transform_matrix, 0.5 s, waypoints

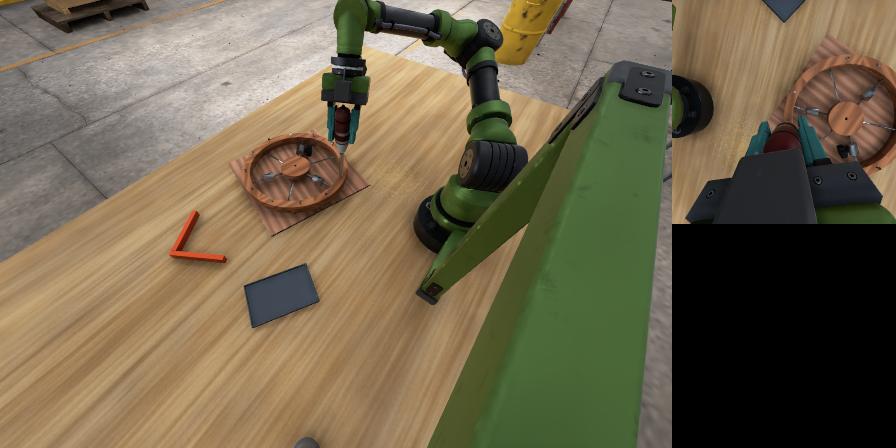R 305 55 178, -17 34 -93, 90 43 -1, 39. Camera 23 444 534, 34 -44 -83, -79 -61 0
matrix: -0.398 0.902 -0.168 0.305 0.837 0.432 0.337 0.055 0.376 -0.007 -0.926 0.178; gripper: 0.039

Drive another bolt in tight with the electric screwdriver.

matrix: -0.399 0.902 -0.165 0.305 0.841 0.432 0.324 0.056 0.364 -0.010 -0.931 0.171; gripper: 0.029
